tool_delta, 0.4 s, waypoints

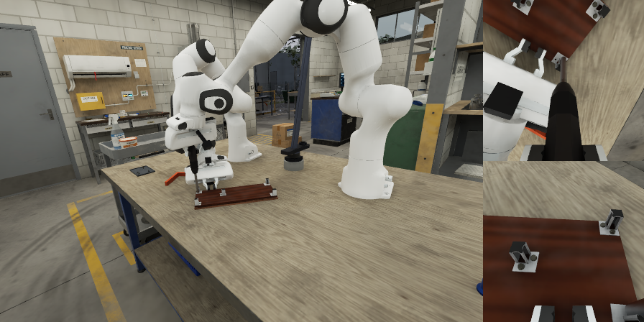R -151 377 869, 17 55 -82, -98 0 -20, 14. L -202 216 843, -17 96 20, -74 1 -67, 28. Camera 1168, -2 30 95, 100 7 0

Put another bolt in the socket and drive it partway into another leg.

R498500500501500500500 L500500501500500500472
